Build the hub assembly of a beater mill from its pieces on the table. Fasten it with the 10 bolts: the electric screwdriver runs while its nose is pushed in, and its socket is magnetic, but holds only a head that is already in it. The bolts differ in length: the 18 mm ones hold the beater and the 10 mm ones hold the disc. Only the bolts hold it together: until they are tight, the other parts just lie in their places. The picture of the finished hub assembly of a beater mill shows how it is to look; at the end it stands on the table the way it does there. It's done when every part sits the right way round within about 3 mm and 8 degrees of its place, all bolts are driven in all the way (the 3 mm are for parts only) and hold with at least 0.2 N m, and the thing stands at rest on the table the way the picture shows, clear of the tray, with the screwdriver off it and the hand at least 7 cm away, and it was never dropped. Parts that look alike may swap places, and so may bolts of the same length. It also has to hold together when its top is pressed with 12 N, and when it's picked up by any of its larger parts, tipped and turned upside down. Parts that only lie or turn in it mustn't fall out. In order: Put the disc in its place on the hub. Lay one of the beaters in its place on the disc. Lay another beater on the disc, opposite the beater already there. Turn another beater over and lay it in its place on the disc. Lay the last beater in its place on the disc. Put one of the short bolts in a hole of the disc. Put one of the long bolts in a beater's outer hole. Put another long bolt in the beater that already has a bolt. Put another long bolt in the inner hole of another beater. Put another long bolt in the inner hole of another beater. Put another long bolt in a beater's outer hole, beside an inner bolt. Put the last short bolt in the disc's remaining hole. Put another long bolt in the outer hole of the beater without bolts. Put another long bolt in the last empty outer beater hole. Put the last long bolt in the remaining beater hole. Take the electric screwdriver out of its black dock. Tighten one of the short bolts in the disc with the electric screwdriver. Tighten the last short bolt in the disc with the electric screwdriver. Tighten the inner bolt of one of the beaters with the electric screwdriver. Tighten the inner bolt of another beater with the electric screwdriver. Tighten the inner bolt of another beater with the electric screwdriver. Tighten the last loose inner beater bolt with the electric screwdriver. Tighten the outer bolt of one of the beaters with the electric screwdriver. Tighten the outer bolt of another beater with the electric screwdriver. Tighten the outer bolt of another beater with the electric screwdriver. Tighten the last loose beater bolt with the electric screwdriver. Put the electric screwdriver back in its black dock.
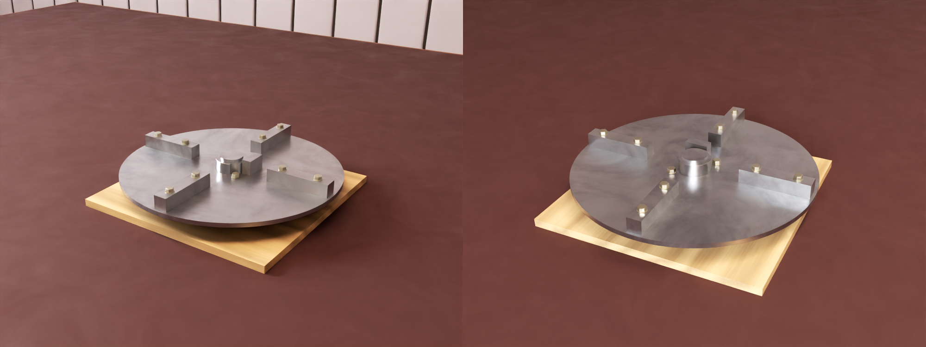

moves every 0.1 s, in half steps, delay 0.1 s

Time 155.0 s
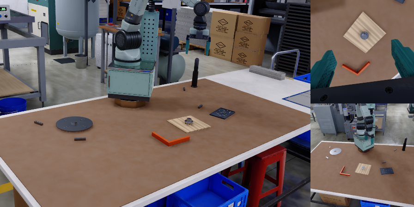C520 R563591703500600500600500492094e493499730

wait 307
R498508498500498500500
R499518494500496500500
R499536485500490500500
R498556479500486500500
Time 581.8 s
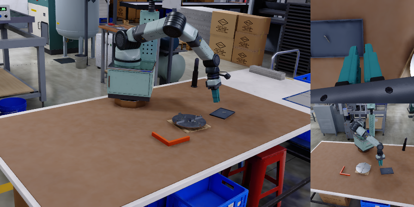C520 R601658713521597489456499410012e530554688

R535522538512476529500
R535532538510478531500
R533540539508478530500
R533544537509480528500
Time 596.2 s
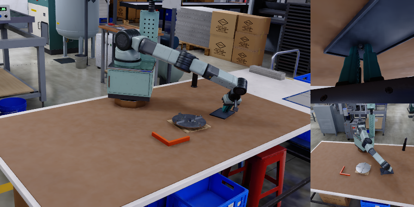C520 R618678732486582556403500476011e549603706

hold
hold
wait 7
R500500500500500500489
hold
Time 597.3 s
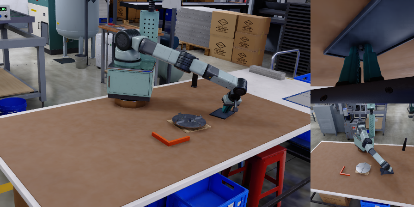C520 R618678731486582556403500476011e549603706

hold
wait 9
R500498500
R500494500
R500488498
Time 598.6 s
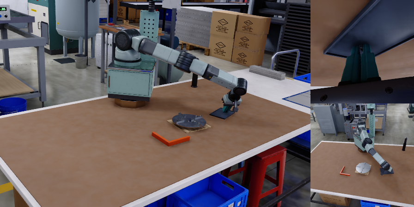C520 R618678731486582556403500476006e549603706

R495476495496504499500
R486464487492508498500
R476454477484512497500
R469448471480516496500e452416425
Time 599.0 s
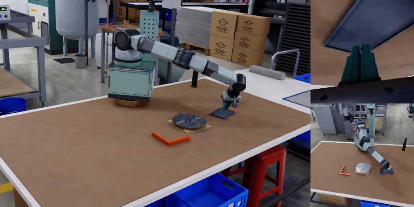C520 R616672730489584552402500480006e546597700

R462444466476522497500
R457446463474524499500
R454452464471524500500
R454460466471522500500
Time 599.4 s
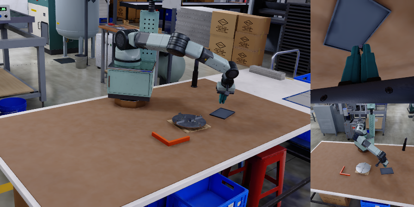C520 R607661722499593537400500497006e536577686

R456472467471522502500
R456480465471524502500
R458488467473524505500e487436516
R457494469472522507500
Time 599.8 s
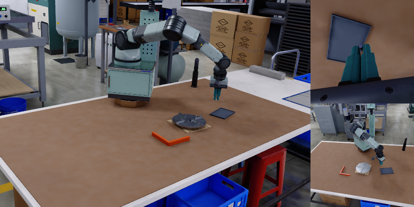C520 R598655715503599516401500514006e530557686

R457498469472524507500
R457498471474524509500
R457500473473524511500
R457500471473524511500
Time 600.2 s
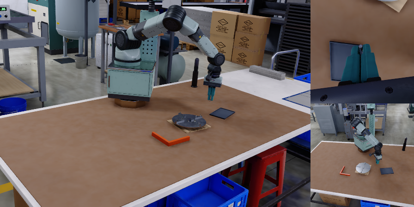C520 R589655708498600496405499532006e529546692

R457500473473522511500
R457500473473522513500
R456500475474524515500
R456498475475524513500
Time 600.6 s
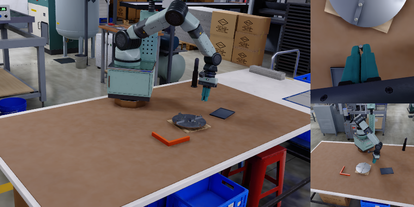C520 R579655702487597477412500547006e531540700

R456500475474524515500
R458502477476524518500
R457504479478524518500
R455508479480524518500
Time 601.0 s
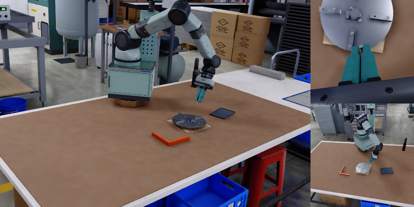C520 R570655697471589464422500563006e535540705

R455516479480524520500
R457522479482522521500
R457532481482522521500
R461538482483522521500
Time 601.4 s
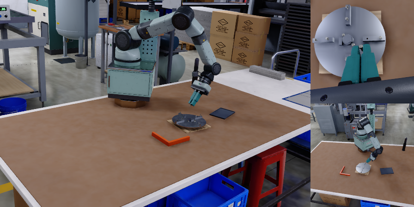C520 R560659692452578459434500575006e541546707

R468542485486518518500
R480540490491512513500
R487532495494508507500
R494518499
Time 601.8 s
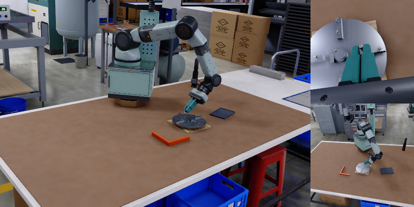C520 R554667689438567459444499583006e546558707

R498508500
hold
hold
hold
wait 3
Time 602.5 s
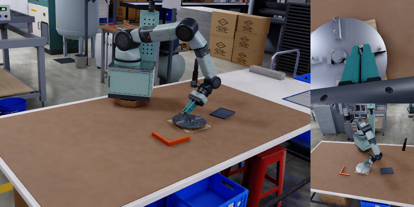C520 R554669689438567459444500583006e547560707

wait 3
R500502500
hold
R500504500
R500504500
R498504500
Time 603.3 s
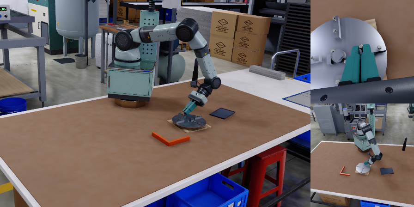C520 R554670689438567459445500583006e547561707

hold
R500502500
R500502500
R500502500
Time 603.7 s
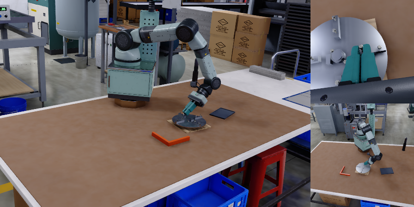C520 R554670689438567459445500583006e547561707

R500502500
R500502500
R500502500
hold
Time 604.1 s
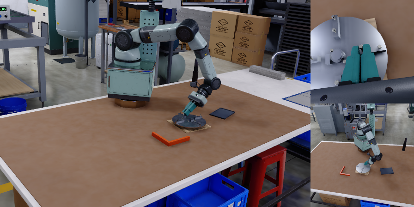C520 R554670689438567459444500583006e548562707

hold
R500502500
hold
R500502500
R500502500
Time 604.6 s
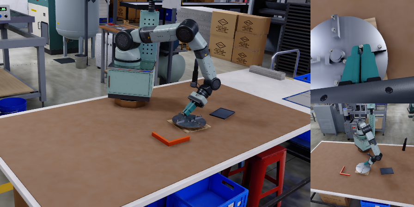C520 R554671689438567459444500583006e548562707

R500506500
R500508500
R500506500
hold
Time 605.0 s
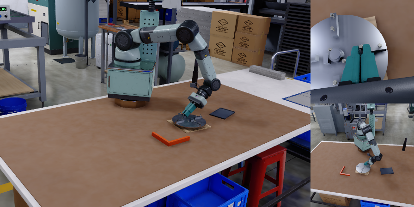C520 R554672689438567459445500583006e548563707

hold
hold
hold
hold
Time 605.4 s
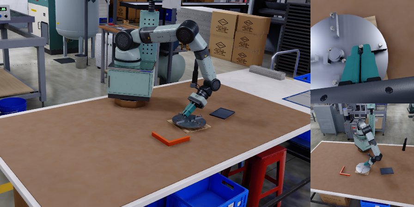C520 R554672689438567459444500583006e548563707

hold
R500500500500500500514
R500500500500500500506
hold
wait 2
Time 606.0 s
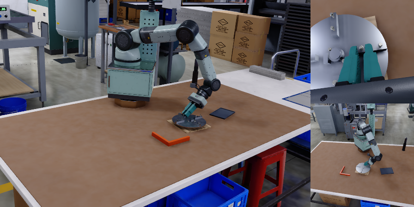C520 R554672689438567459444500583012e548563707

hold
hold
hold
hold
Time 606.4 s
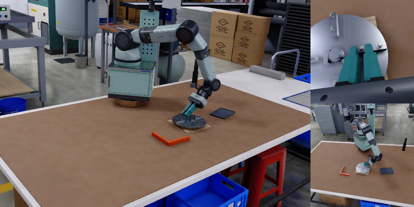C520 R554672689438567459444500583012e548563707

hold
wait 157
R500494500
R500486500e495492495
R503468505500496500500
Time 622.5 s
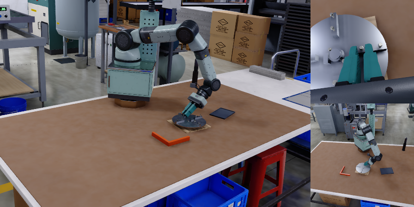C520 R554672689438567459444500583012e548563707

R506452509500492500500
R513432519502488498500
R519418526502482498500
R522410531502478498500
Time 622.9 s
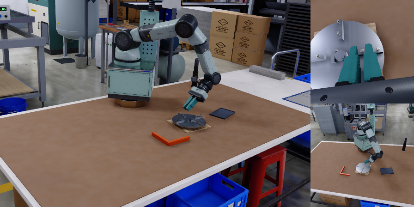C520 R555662691441568456440500580012e546554709

R523408535503476496500
R525408538503474496500
R527412540505472497500
R528418542505470497500
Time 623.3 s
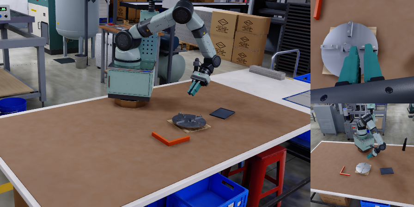C520 R560642699451570448427500568012e540537716

R527432546504468499500
R530444553505464497500
R534452556505462497505
R532466555507464497500e483476521
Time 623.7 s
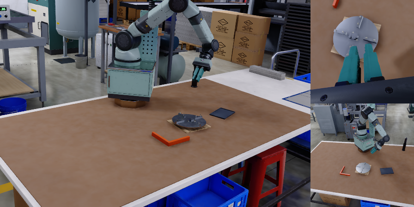C520 R567627709467573440412500548012e533525724

R531476559507462497511
R529488559506462499500
R530496561506462499507
R528498561506464499500
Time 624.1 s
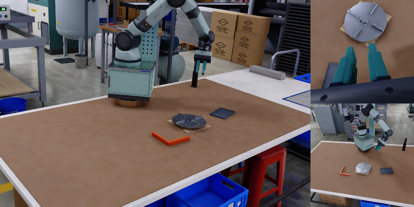C520 R573621722486576437402500521023e530520729

R528500565506462499506
R528500565508462500500
R526500564508462500507
R523500566508462502500
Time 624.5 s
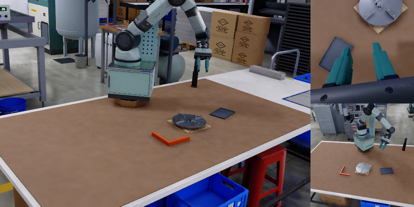C520 R579621735504579439400500493036e530519734

R525502570506462501507
R523502568506464501500
R521500569508462502506
R519500569507462504500
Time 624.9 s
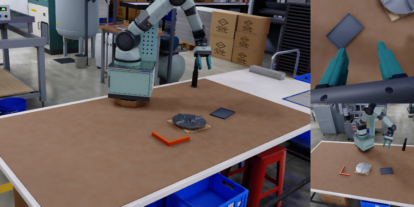C520 R584621750519582447406499465050e531519737

R518500573505462503507
R518500573505462503500
R516500573507462504507
R514502574507462504500e511510504
